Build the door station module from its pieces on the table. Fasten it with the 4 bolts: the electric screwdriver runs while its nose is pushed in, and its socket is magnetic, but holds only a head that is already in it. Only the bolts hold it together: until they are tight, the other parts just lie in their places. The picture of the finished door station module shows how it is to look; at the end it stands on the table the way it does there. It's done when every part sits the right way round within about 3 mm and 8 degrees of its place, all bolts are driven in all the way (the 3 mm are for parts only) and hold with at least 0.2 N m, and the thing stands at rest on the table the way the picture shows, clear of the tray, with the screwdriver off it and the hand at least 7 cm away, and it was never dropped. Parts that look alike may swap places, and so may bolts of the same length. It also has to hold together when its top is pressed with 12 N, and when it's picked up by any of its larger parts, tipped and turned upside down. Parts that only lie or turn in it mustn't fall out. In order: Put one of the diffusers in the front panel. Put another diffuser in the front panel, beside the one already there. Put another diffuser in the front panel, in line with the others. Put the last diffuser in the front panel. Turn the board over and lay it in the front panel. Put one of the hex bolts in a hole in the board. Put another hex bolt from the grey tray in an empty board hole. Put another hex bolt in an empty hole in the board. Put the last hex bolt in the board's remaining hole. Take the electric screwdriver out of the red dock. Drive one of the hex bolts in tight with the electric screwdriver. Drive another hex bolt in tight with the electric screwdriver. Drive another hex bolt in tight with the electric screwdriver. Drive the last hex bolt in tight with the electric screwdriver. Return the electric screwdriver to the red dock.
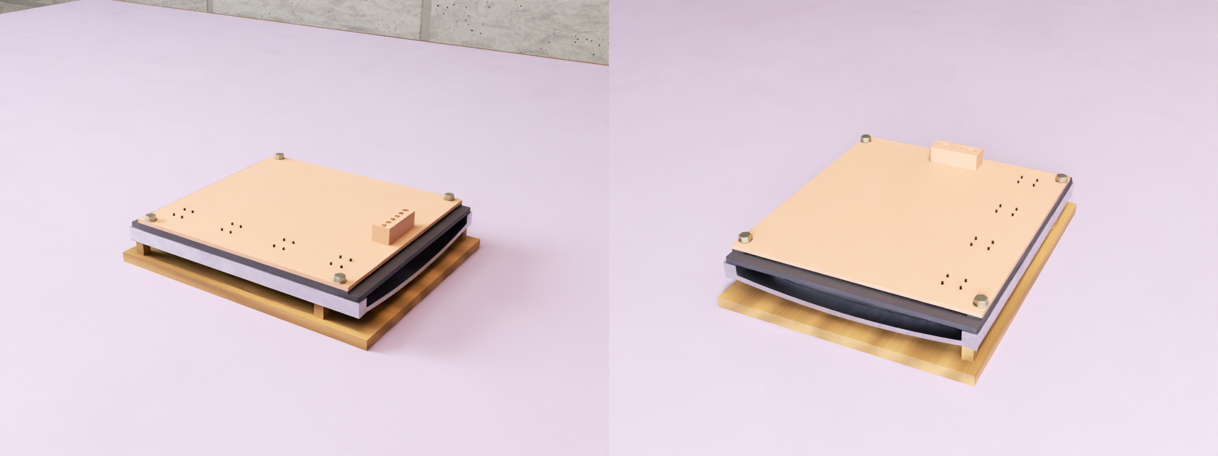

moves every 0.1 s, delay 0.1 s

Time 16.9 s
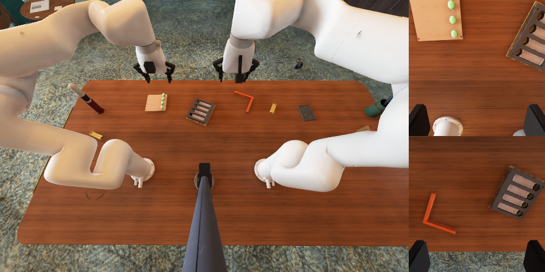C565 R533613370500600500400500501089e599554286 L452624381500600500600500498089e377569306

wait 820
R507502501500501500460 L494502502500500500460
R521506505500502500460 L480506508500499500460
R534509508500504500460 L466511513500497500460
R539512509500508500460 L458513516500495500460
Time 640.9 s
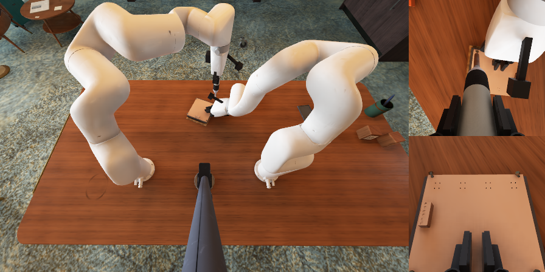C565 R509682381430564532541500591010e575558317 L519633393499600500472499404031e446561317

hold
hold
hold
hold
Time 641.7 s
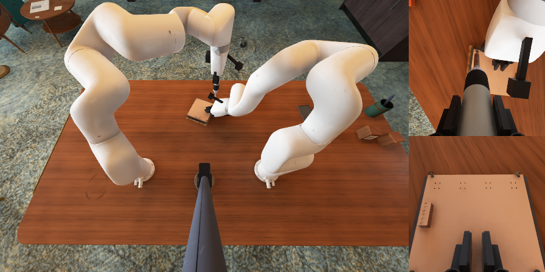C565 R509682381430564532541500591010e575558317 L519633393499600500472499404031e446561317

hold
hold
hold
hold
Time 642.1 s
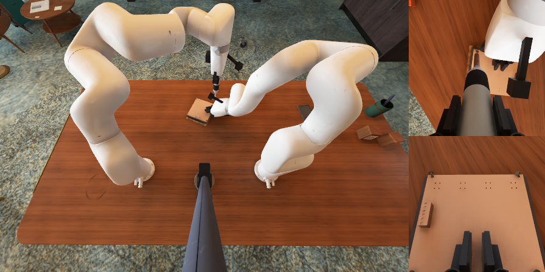C565 R509682381430564532541500591010e575558317 L519633393499600500472499404031e446561317

hold
hold
hold
hold
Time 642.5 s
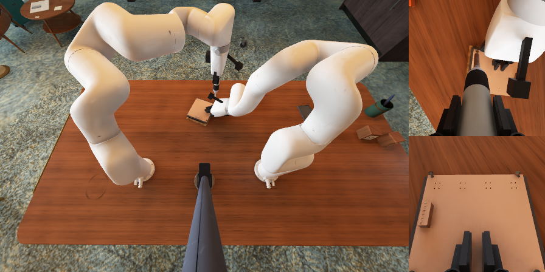C565 R509682381430564532541500591010e575558317 L519633393499600500472499404031e446561317

hold
hold
hold
hold
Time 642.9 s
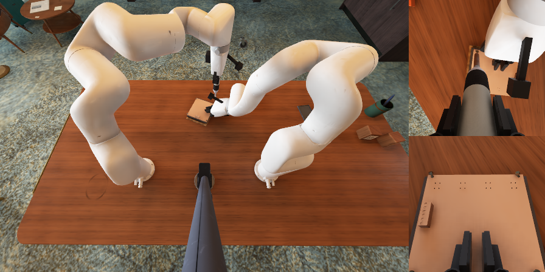C565 R509682381430564532541500591010e575558317 L519633393499600500472499404031e446561317

hold
hold
hold
hold
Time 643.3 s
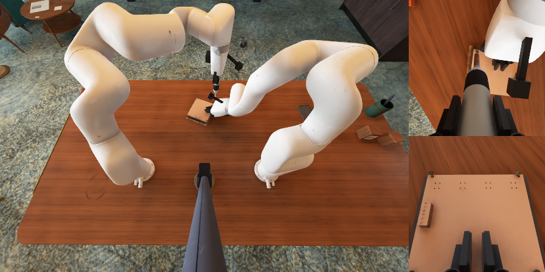C565 R509682381430564532541500591010e575558317 L519633393499600500472499404031e446561317

hold
hold
hold
hold
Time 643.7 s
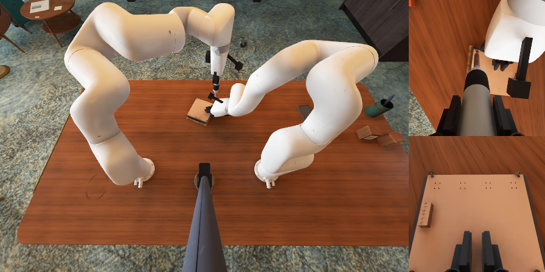C565 R509682381430564532541500591010e575558317 L519633393499600500472499404031e446561317

hold
hold
hold
hold
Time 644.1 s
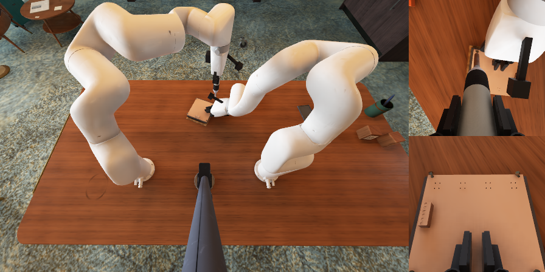C565 R509682381430564532541500591010e575558317 L519633393499600500472499404031e446561317

hold
hold
hold
hold
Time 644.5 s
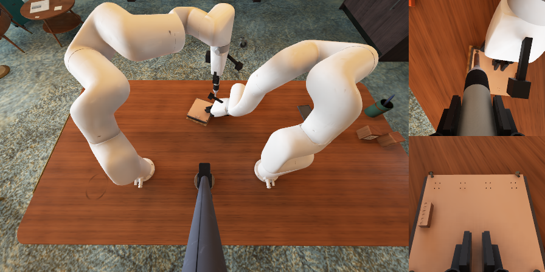C565 R509682381430564532541500591010e575558317 L519633393499600500472499404031e446561317

hold
hold
hold
hold
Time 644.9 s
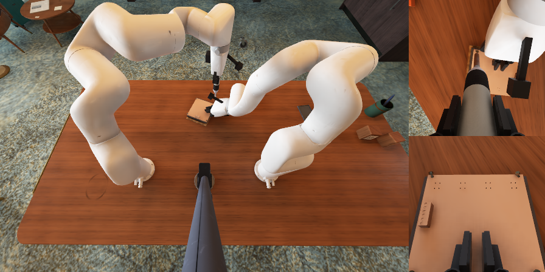C565 R509682381430564532541500591010e575558317 L519633393499600500472499404031e446561317

hold
hold
hold
hold
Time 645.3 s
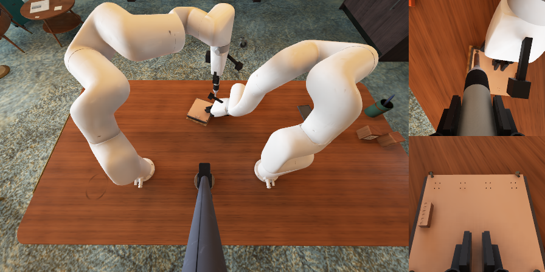C565 R509682381430564532541500591010e575558317 L519633393499600500472499404031e446561317

hold
hold
hold
hold
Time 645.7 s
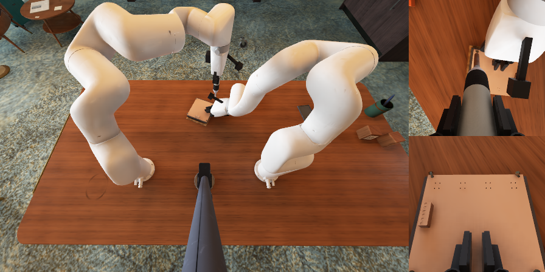C565 R509682381430564532541500591010e575558317 L519633393499600500472499404031e446561317

hold
hold
hold
hold
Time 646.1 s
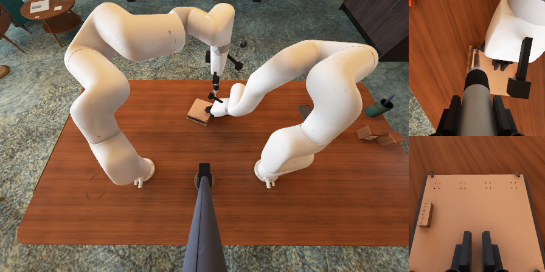C565 R509682381430564532541500591010e575558317 L519633393499600500472499404031e446561317

hold
hold
hold
hold
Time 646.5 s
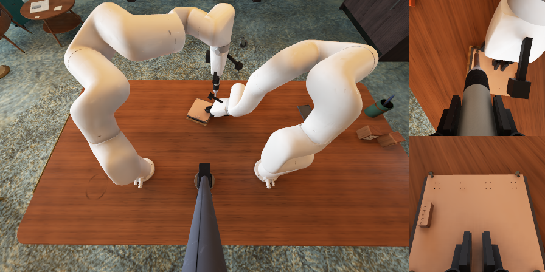C565 R509682381430564532541500591010e575558317 L519633393499600500472499404031e446561317

hold
hold
hold
hold
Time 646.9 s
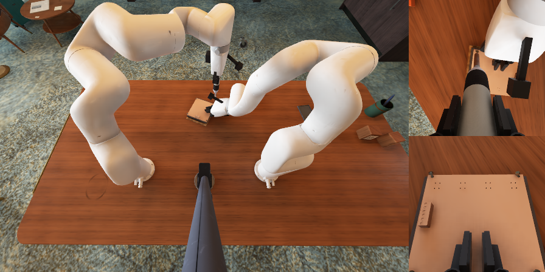C565 R509682381430564532541500591010e575558317 L519633393499600500472499404031e446561317

hold
hold
hold
hold
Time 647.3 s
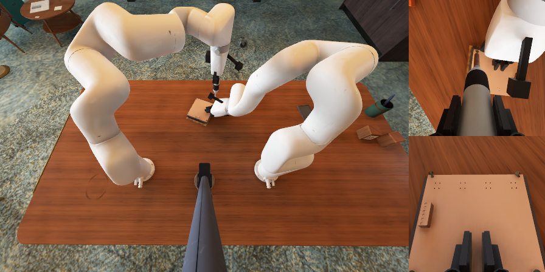C565 R509682381430564532541500591010e575558317 L519633393499600500472499404031e446561317

hold
hold
hold
hold
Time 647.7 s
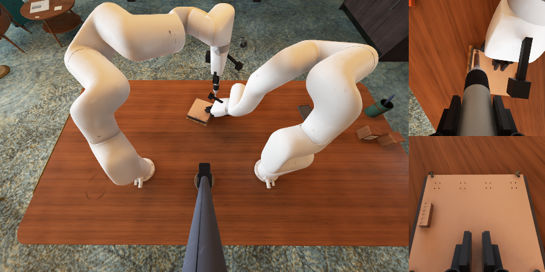C565 R509682381430564532541500591010e575558317 L519633393499600500472499404031e446561317

hold
L500501500
L499507500
L499512499
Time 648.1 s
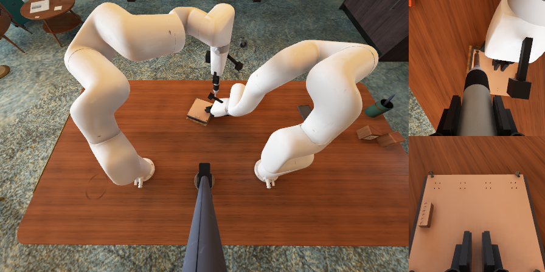C565 R509682381430564532541500591010e575558317 L519634393499600500472499404031e446561317

L499514499
L500510499
hold
hold
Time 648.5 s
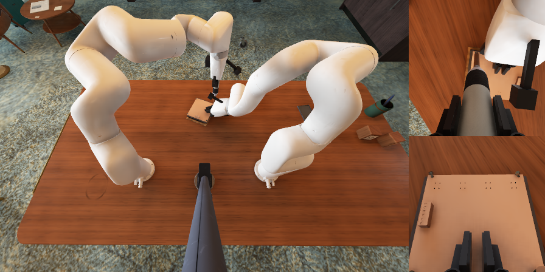C565 R509682381430564532541500591010e575558317 L518639393499600499472499404031e446561317

hold
hold
hold
hold
